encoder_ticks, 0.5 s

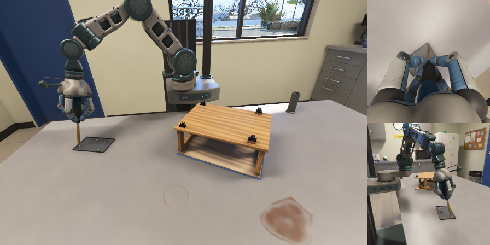R joints 11 67 30 93 -9 42 114, 362 -494 135, 16 -21 -97, -98 7 -18, 18, tips 0 -19 155, 19 0 155, 0 19 155, -19 0 155. Torso joints 556. Base. Camera 1025 -125 448, -86 10 -51, 14 99 -4
2172,2815,2394,3110,1942,2531,3340,18,0,-19,155,19,0,155,0,19,155,-19,0,155,556,0,0,2048

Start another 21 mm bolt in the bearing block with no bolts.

2015,3163,2346,3396,1755,2114,3176,4,1,1,143,-14,-1,131,3,-13,133,14,-1,132,559,0,0,2048
